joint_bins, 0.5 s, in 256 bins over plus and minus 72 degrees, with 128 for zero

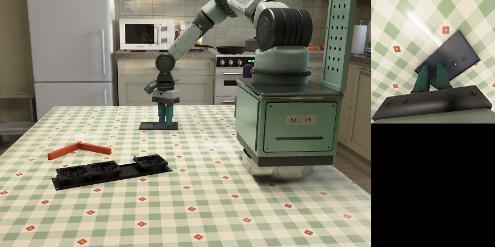R joints 83 70 42 96 113 -43 -60, 296 -436 30, 0 0 -100, 80 -60 0, 22. Camera 362 1009 400, -10 -96 -25, -100 10 1

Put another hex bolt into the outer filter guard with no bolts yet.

128 129 127 127 127 129 129 31
